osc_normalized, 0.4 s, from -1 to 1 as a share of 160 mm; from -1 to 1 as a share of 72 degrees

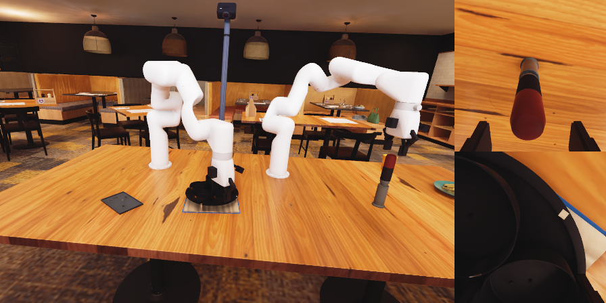R 433 55 54, 1 0 -100, 74 67 1, 72. L 330 727 257, 0 0 -100, 99 17 0, 68. Camera 1243 126 488, -95 -6 -30, -8 100 4

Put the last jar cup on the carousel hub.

[0.000, 0.000, 0.000, 0.000, 0.000, 0.000, -0.41, -0.013, -0.007, -0.229, 0.000, 0.000, 0.000, -0.52]
